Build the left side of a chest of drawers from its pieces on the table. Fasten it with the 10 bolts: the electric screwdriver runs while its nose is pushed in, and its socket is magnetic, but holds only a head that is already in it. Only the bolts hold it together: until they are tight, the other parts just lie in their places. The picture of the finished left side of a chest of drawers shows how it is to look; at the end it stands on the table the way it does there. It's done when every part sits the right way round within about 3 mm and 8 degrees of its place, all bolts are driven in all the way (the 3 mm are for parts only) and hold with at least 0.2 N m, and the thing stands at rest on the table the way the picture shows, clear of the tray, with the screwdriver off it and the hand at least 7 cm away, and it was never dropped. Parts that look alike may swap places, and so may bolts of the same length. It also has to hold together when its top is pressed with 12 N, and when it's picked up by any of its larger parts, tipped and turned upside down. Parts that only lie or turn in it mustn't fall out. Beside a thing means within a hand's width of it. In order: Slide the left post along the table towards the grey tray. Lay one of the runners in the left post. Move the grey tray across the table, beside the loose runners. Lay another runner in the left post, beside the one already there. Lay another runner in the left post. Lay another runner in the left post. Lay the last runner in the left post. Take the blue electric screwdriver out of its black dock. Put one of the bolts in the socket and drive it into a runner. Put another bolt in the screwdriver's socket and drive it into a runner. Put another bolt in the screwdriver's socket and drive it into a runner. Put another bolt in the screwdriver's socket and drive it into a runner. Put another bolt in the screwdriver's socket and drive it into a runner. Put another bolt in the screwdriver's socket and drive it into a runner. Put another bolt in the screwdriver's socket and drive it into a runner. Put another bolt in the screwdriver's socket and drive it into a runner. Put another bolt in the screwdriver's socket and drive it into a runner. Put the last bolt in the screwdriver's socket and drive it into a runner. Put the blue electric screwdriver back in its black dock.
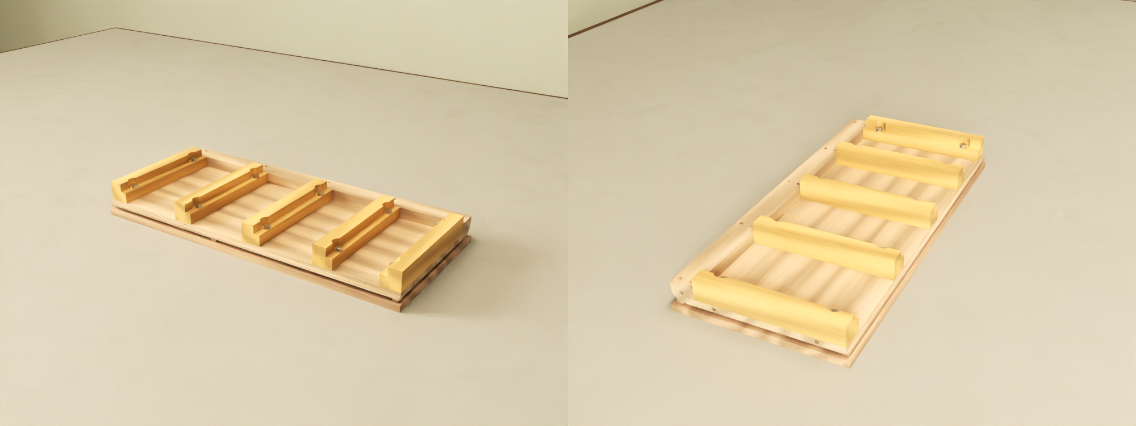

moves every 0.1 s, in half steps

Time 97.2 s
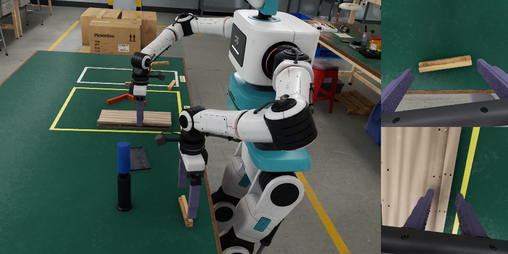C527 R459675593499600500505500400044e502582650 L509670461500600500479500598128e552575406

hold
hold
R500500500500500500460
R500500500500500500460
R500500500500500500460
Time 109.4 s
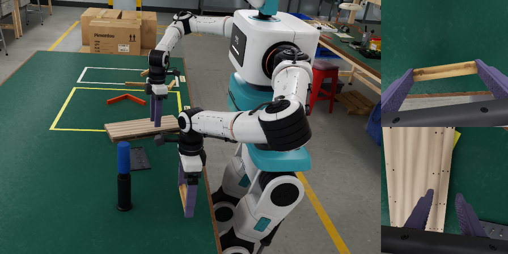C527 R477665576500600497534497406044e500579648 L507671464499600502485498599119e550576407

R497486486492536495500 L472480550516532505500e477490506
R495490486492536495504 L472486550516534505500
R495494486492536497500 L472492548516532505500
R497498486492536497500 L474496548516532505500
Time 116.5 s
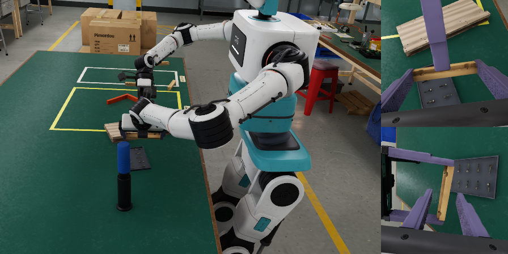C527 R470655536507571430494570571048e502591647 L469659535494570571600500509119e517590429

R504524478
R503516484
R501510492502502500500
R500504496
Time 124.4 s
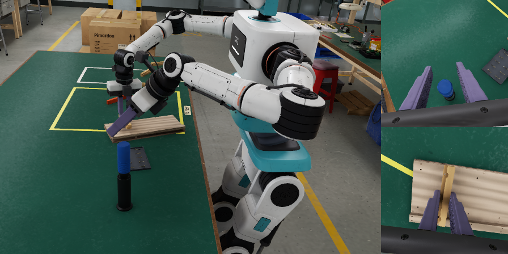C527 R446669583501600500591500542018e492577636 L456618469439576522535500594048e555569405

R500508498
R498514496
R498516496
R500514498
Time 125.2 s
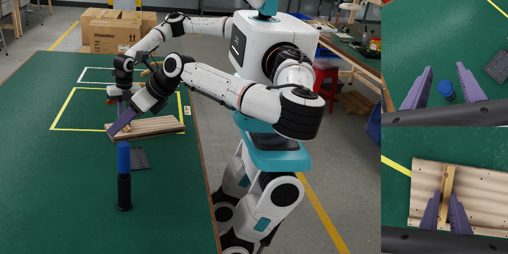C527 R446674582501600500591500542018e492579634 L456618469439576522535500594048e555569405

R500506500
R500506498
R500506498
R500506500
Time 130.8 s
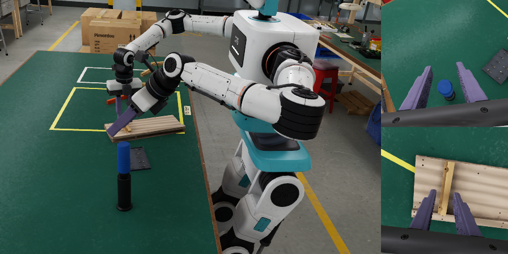C527 R447667579501600500591499541034e491576634 L456618469439576522535500594048e555569405

R527474418500506500540
R527486412500508500540e478490446
R527492410500508500537 Le500494500
R530492408500506500524
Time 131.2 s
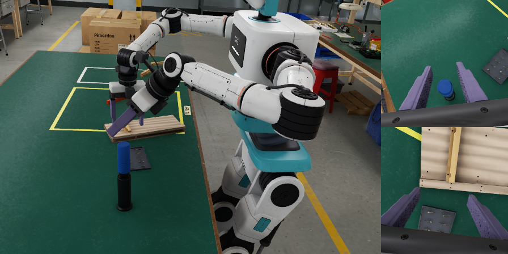C527 R453662560501600500593500536103e487573623 L456617469439576522535500594048e555569405

R532492406498506500500
R530494406498508500506
R528498406500508500500
R529506410500506500500
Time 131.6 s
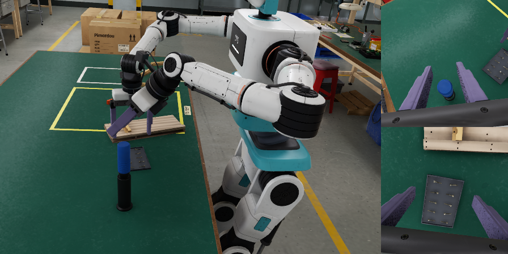C527 R459661539501600500595499531114e484574607 L456618469440576522535500594048e555568405

R519520435500504500500
R507532466
R501530488
R500520498498500502505
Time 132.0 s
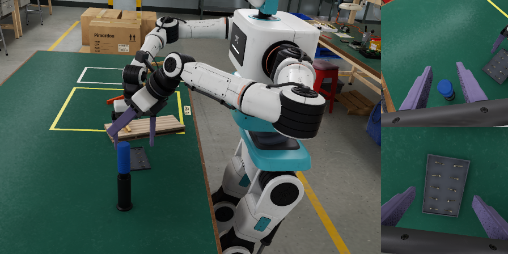C527 R462667530501600500596499529114e484578598 L456618469439576522535500594048e555568405

R500510500
hold
R500500502500500500497
hold
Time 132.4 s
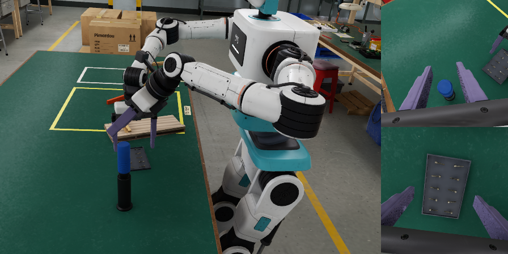C527 R462668530500600499596500529119e484578598 L456618469439576522535500594048e555568405

R500500500
R500500500500502500507
hold
hold
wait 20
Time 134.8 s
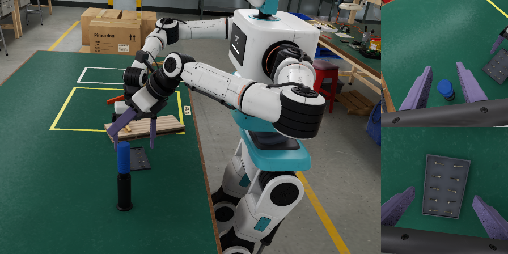C527 R462668530500600499596500528116e484578599 L456618469439576522535500594048e555568405

R498504500
R498510500
R500518500
R500526502500498500500
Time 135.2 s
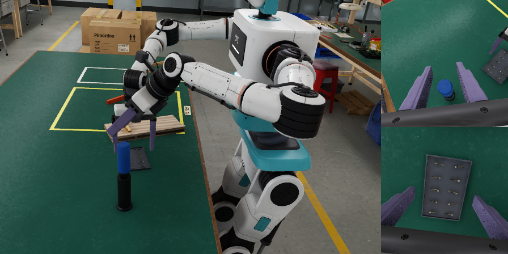C527 R462671530500600499596500528116e484579598 L456618469439576522535500594048e555568405

R500530502
R500530502
R500526500
R500524500
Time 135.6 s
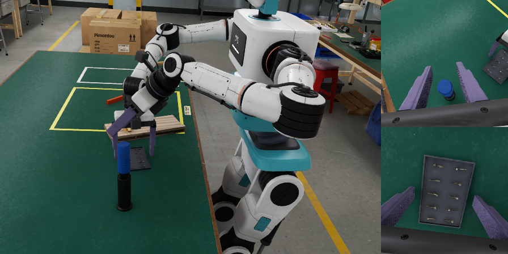C527 R462677530501600499596500529116e485583597 L456618469439576522535500594048e555568405

R498518500
R498514500
hold
R500502500
R500500500500500500460
R500500500500500500460
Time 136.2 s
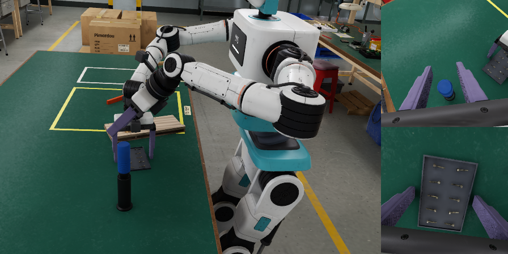C527 R462680530501600499596500529116e485585596 L456618469439576522535500594048e555568405

R500500500500500500460
hold
R498500500500500500490
R498500500500500500490
R498500500500500500490
hold
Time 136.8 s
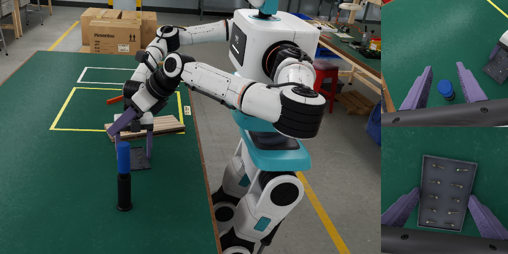C527 R462680530501600499596500529096e485585596 L456618469439576522535500594048e555568405

hold
hold
hold
hold
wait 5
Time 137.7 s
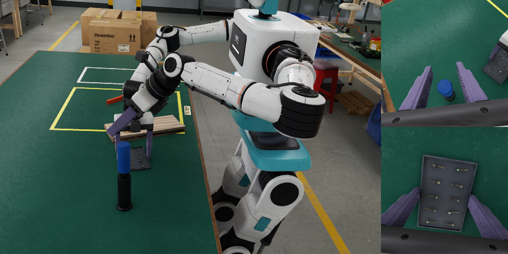C527 R462680530501600499596500529096e485585596 L456618469439576522535500594048e555568405

hold
hold
hold
hold
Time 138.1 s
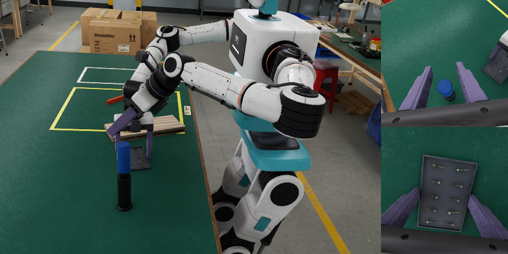C527 R462680530501600500596499529096e485585596 L456618469439576522535500594048e555568405

hold
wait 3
R500496500
R500492500
R500478500
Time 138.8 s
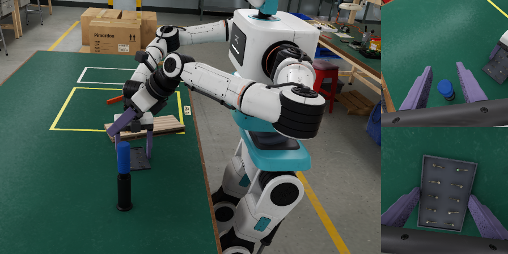C527 R462680530501600500596499529096e485585596 L456618469440576522535500594048e555568405

R500462498
R500446496
R500446500
R499456516
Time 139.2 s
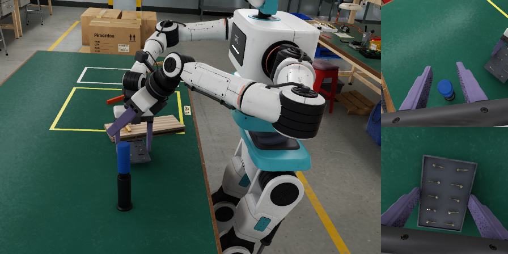C527 R462671530501600500596499529096e484580598 L456618469439576522535500594048e555568405

R499468536
R500478552
R501486560
R503492564
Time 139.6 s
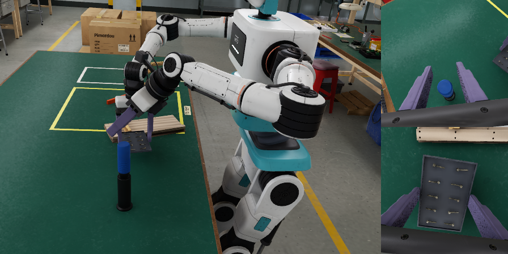C527 R462666541500600499596500529096e484576609 L456618469439576522535500594048e555568405

R501494564
R501494562
R501494562
R501494562
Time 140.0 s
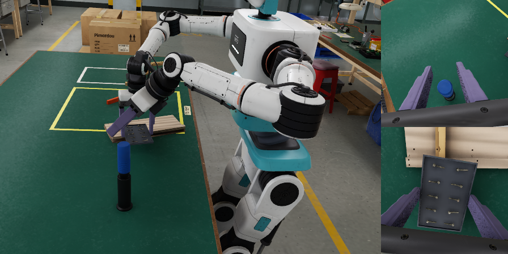C527 R462666555501600499596500529096e487575622 L456618469440576522535500594048e555568405

R499494564
R499494564e518488552
R501492564 Le498500500
R501492564
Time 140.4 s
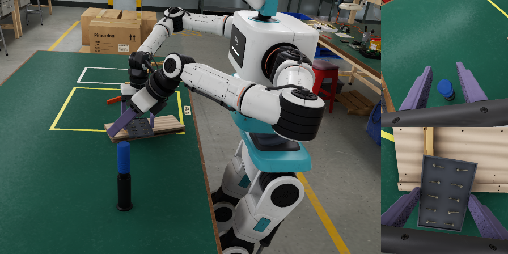C527 R462666569501600499596499529096e491573634 L456618469440577522535500594048e555569405

R499494564
R503500566
R499496564
R501496562
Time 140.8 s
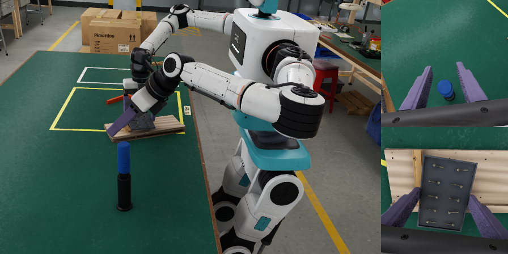C527 R461666584501600499596500529096e497572644 L456618469440576522535500594048e555568405

R501496560
R501494560
R501494562
R501494564
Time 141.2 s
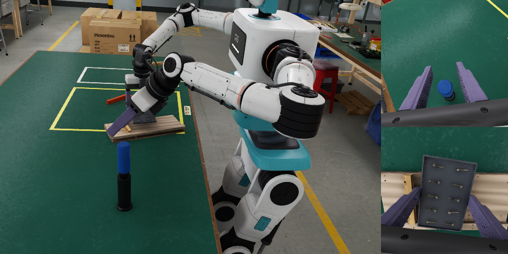C527 R462667598501600499596500529096e504572653 L456618469440576522535500594048e555568405

R501492564
R501492562
R501492560
R501494562
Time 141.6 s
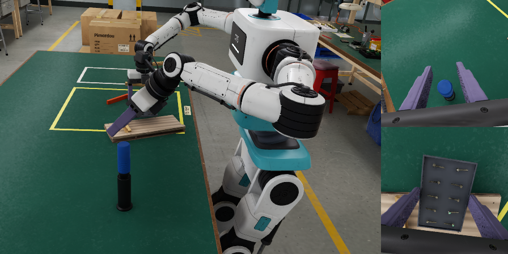C527 R462666612501600499596500529096e511572661 L456618469439576522535500594048e555568405

R503494564
R503496564
R501494562
R499494562
